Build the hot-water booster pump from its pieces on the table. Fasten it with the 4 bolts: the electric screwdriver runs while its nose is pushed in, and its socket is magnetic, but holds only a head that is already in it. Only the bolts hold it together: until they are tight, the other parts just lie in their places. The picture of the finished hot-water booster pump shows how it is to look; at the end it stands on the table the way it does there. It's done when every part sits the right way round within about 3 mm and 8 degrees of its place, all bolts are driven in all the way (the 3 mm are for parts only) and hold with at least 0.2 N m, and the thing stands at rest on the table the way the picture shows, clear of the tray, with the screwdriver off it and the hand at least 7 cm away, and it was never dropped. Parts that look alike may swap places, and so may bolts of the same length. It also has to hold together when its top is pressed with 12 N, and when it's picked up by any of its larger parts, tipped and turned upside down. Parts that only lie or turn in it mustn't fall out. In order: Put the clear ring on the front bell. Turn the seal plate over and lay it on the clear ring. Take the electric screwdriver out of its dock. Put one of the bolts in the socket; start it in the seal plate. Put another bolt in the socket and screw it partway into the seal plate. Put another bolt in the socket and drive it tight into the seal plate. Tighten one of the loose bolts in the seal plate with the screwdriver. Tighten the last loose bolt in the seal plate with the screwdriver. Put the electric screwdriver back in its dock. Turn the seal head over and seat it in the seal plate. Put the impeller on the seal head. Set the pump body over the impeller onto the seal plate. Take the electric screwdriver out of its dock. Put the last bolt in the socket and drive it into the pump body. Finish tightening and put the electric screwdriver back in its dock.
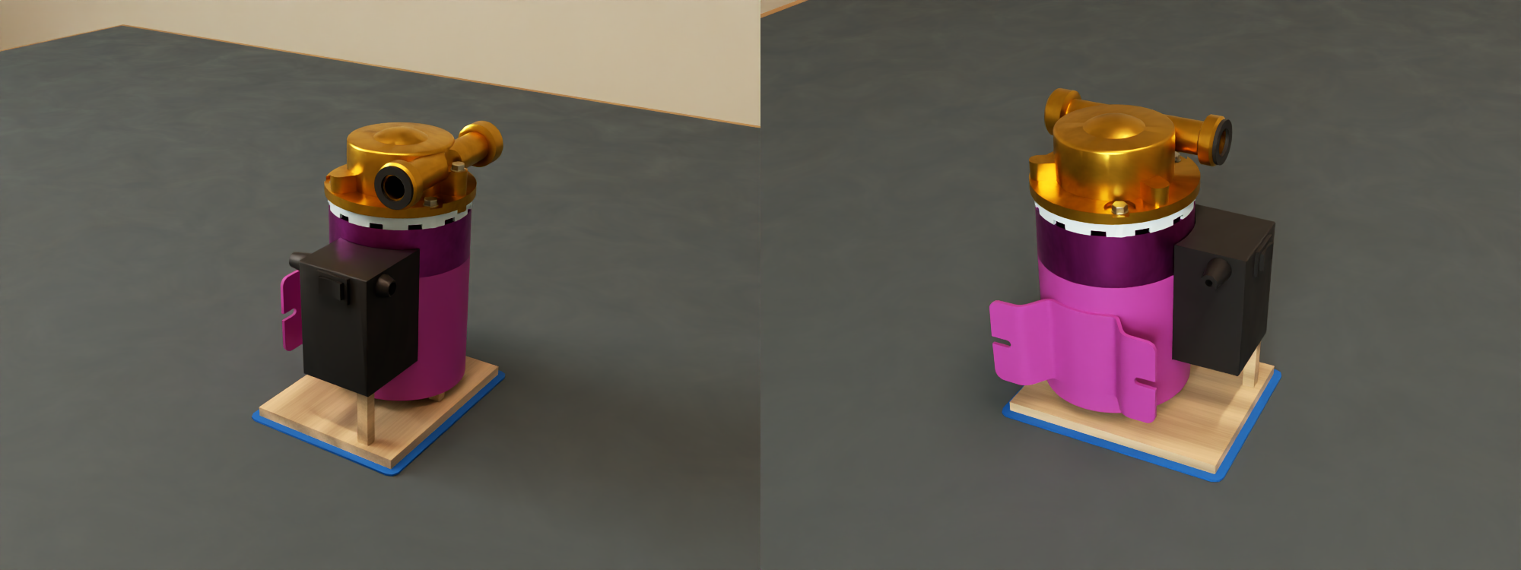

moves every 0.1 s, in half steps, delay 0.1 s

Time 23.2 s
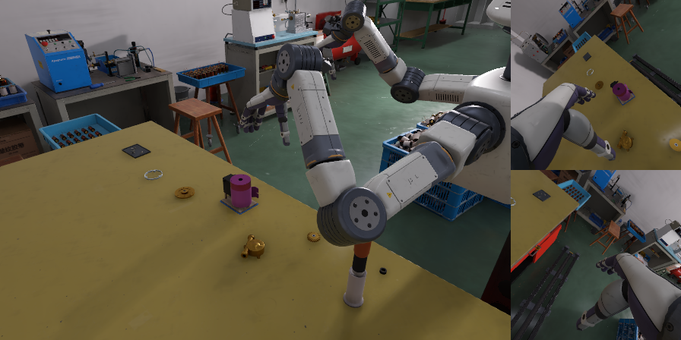C530 R554587566500600500436500577096t515488623i521606624m504606625r487607622l472604602e629596554 L504593454500600500564500423096t515512623i521394624m504394625r487393622l472396602e537602378

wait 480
R500502500 L500502500
hold
Re507496502 Le504506507
hold
Re509492502 Le510504508
Le512504507
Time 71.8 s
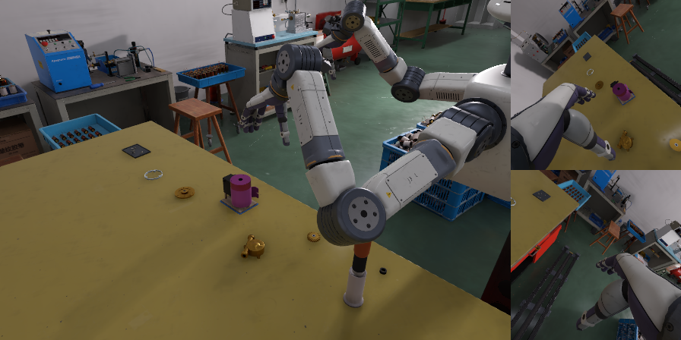C530 R554587566500600500436500577096t515488623i521606624m504606625r487607622l472604602e630596554 L504594454500600500564500423096t515512623i521394624m504394625r487393622l472396602e538603379

Le514500506
hold
Re510490497 Le518498505
Re512488497 Le522496504
Re515482496 Le526492505
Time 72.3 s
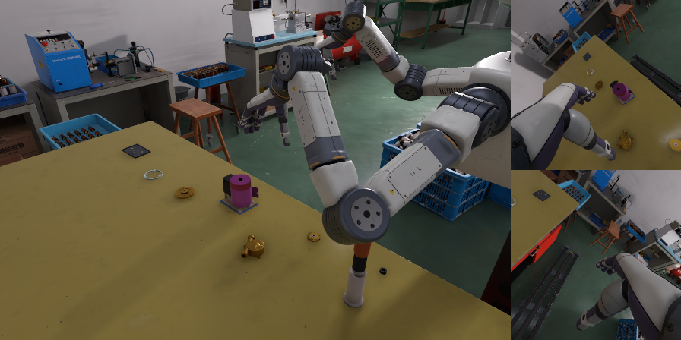C530 R554587566500600500436500577096t515488623i521606624m504606625r487607622l472604602e632593555 L504594454500600500564500423096t515512623i521394624m504394625r487393622l472396602e541602380

Re517484495 Le533492506
Re523476492 Le541484505
Re528468490 Le551480505
Re535462490 Le562474506
Re539456489 Le570468506
Re544448488 Le580462505
Re550442486 Le590456504
Re554436485 Le599450504
Re558430484 Le606442502
Re561424481 Le613438502
Re565420480 L500498500e619432502
R500498500e569416479 Le625428501
Re571412478 Le629424500
Re573410478 Le631420501
Re573408478 Le633420501
Re573408478 Le633418501
Re573408478 Le633418501
Re573408478 Le633418501
Re573408478 Le633418501
Re573408478 Le633418501
Re573408478 Le633418501
Re573408478 Le633418501
L501498502
L504498507500502500500
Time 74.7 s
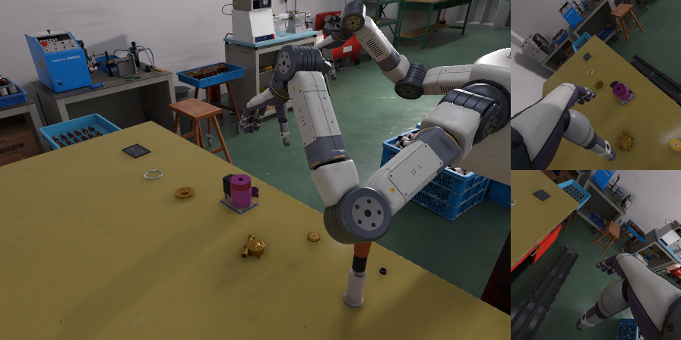C530 R554587566500600500436500577096t515488623i521606624m504606625r487607622l472604602e632593555 L504594454500600500564500423096t515512623i521394624m504394625r487393622l472396602e540602380

L512500520502506499500e494498508
L520502534502510499500e490500515
L530502548502512499500e486500523
L539502558502516499500e482496526
L547502566502520499500e479494529
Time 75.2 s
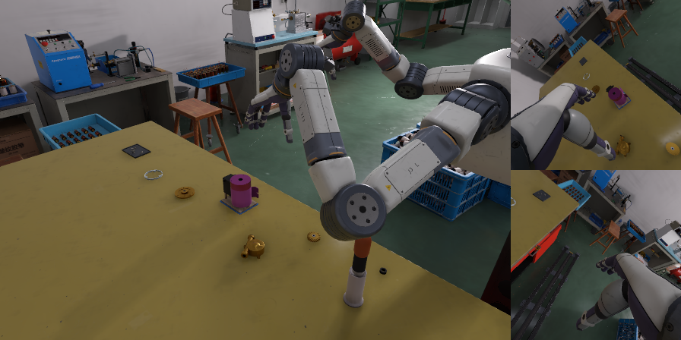C530 R554587566500600500436500577096t515488623i521606624m504606625r487607622l472604602e632593555 L509594461500600501558501419096t515512623i521394624m504394625r487393622l472396602e538601384

L552502569502522501500e477492531
L558502569502522501500
L566502565502522499500
L566502559502522499500
L564504551500522500500e480488534
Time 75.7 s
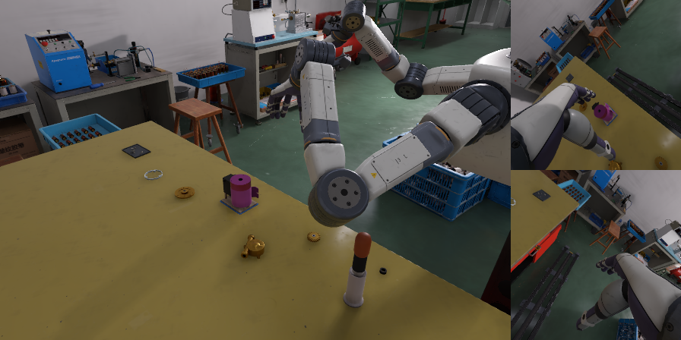C530 R554587566500600500436500577096t515488623i521606624m504606625r487607622l472604602e632593555 L524594478500600502542502409096t515512623i521394624m504394625r487393622l472396602e532598392

L562506543499520498500e483482528
L555504533498516499500e485478521
L544504525498512501500e490482517
L534504518500510500500e493486512
L524504512500508500500
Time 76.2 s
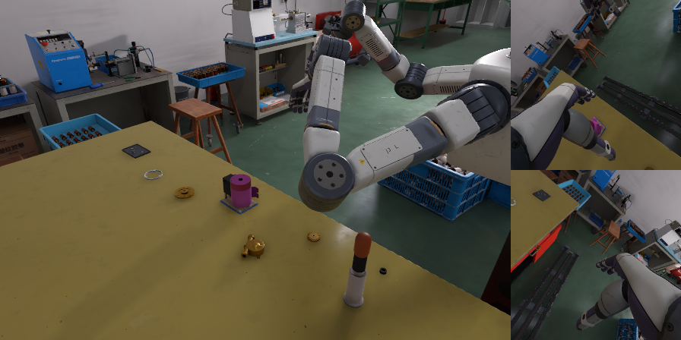C530 R554587566500600500436500577096t515488623i521606624m504606625r487607622l472604602e632593555 L538595487500600500528500404096t515512623i521394624m504394625r487393622l472396602e528593397

Le497496503
L502500501
hold
hold
hold
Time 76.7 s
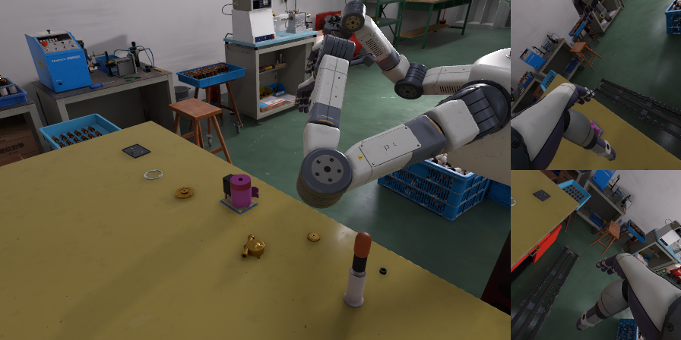C530 R554587566500600500436500577096t515488623i521606624m504606625r487607622l472604602e632593555 L540596488500600500525500403096t515512623i521394624m504394625r487393622l472396602e528593398

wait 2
R504502505
R512504513499498502500
R521506525495498504500e527510522
R533510537493496504500
R544510546493494506500e548518539
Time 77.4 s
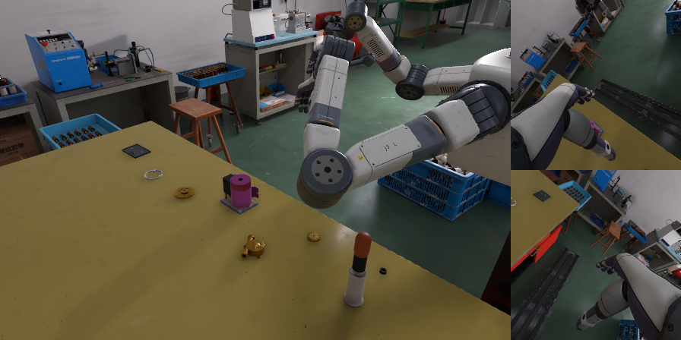C530 R557588570499600498435500576096t515488623i521606624m504606625r487607622l472604602e636595559 L540596488500600500525500403096t515512623i521394624m504394625r487393622l472396602e528592397

R554514552494494508500e562524543
R565514555494494508500e573524546
R578512555494492508500e586524547
R590512554496490507500e596526546
R597510550496490509500e607524543
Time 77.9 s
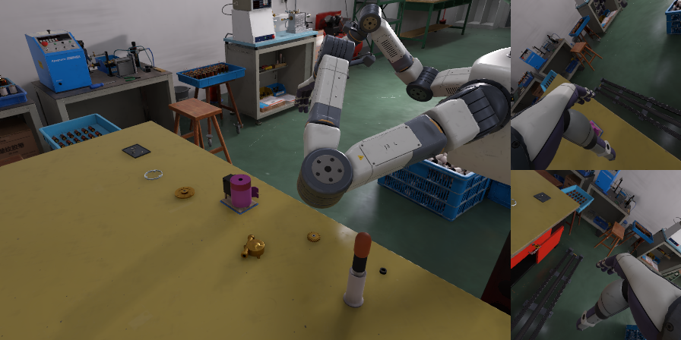C530 R571591581493600493431500573096t515488623i521606624m504606625r487607622l472604602e651600568 L540596488500600500525500403096t515512623i521394624m504394625r487393622l472396602e528593397

R603510542498490509500e616520538
R611508534500488506500e626516534
R617506524504486505500e629510525
R615504510505486503500e629502516
R612502498504486501500e627492509
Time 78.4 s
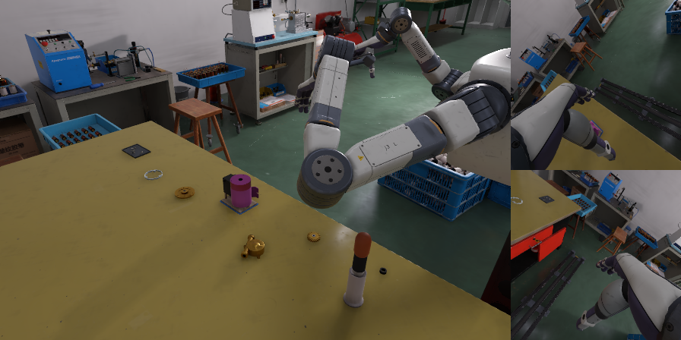C530 R600594591486599493424494564096t515488623i521606624m504606625r487607622l472604602e688605577 L540596488500600500525500403096t515512623i521394624m504394625r487393622l472396602e528593397

R608502487506486498500e625486501
R601502476505486496500e618480492
R591502469506486492500e609474489
R584502465506484490500e600470485
R574504461504486491500e588468482
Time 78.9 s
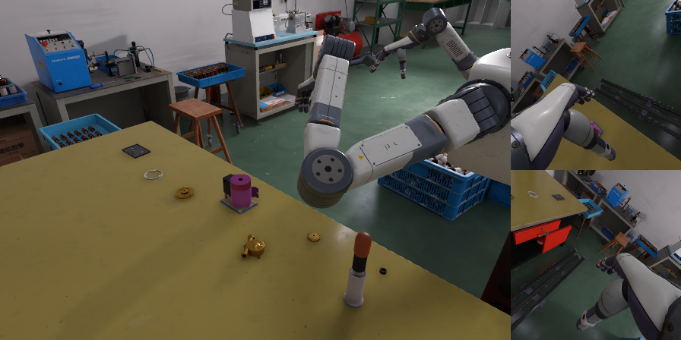C530 R626594586490599498416493554096t515488623i521606624m504606625r487607622l472604602e717600575 L540596488500600500525500403096t515512623i521394624m504394625r487393622l472396602e528593397

R564506462504486491500
R553506465504488491500e565470480
R543506467502490491500
R534506472500494492500
R523504479500496494500e526484489
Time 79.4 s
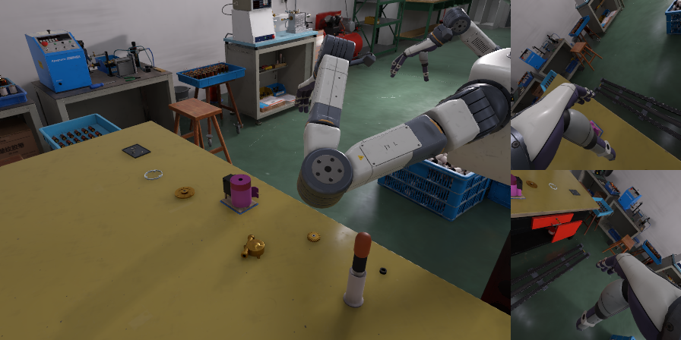C530 R641596577498600500410498544096t515488623i521606624m504606625r487607622l472604602e733593570 L540596488500600500525500403096t515512623i521394624m504394625r487393622l472396602e528593397

R511502489
R505500496499498498500
hold
hold
hold
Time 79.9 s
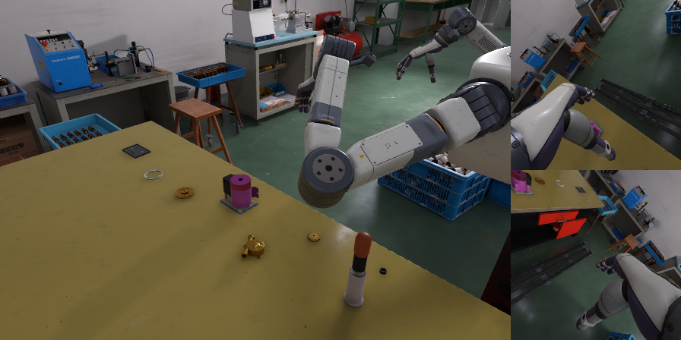C530 R644596575500600500410500543096t515488623i521606624m504606625r487607622l472604602e735592569 L540596488500600500525500403096t515512623i521394624m504394625r487393622l472396602e528592397

hold
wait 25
R500502500
hold
Re509490495
Re513482494 L500502500
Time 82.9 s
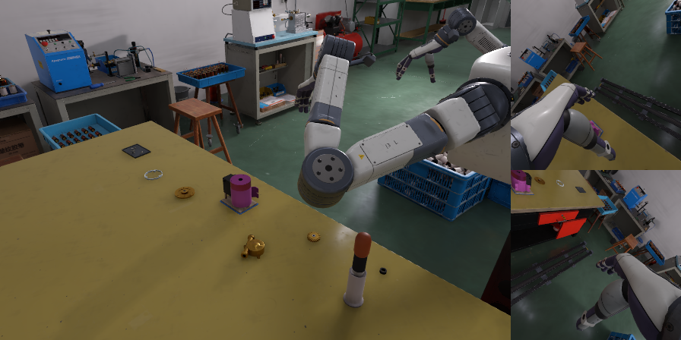C530 R644596575500600500410500543096t515488623i521606624m504606625r487607622l472604602e736591569 L540596488500600500525500403096t515512623i521394624m504394625r487393622l472396602e528592397

Re516476491 Le505484488
Re518476489 Le506480486
R500502500e519468486 Le509470481
R500502500e522464483 Le511464478
Re522460483 L500502500e510460476
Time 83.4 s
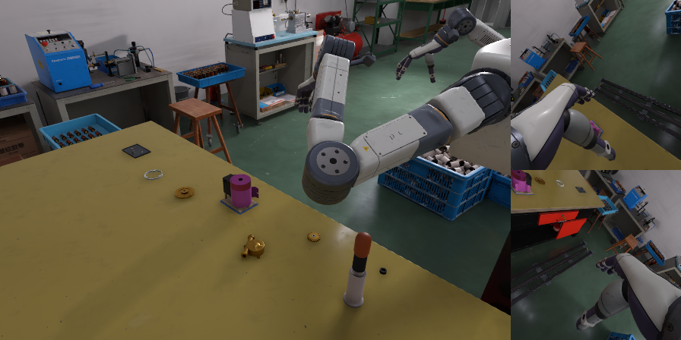C530 R644596575501600500410500543096t515488623i521606624m504606625r487607622l472604602e740584567 L540596488500600500525500403096t515512623i521394624m504394625r487393622l472396602e530586393

Re522456483 Le512456476
Re520454484 Le511456478
Re519452486 Le511454478
Re517454487 Le509454481
Re515454488 Le510456483
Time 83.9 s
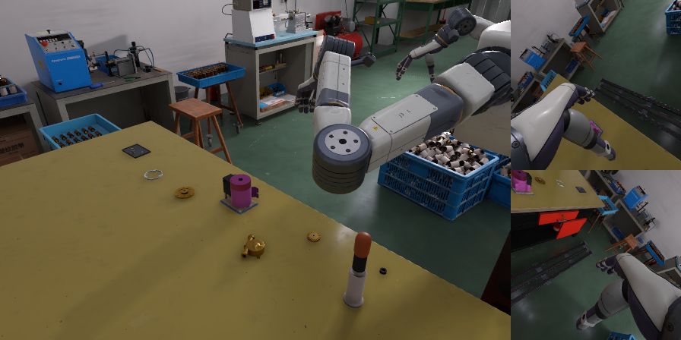C530 R644596575501600500410500543096t515488623i521606624m504606625r487607622l472604602e745572563 L540596488500600500525500403096t515512623i521394624m504394625r487393622l472396602e533574387

Re513456488 Le508458485
Re512460490 Le507462488
R500500500e508466492 L500500500e506466490
Re507470494 L500498500e504472493
Le505474495
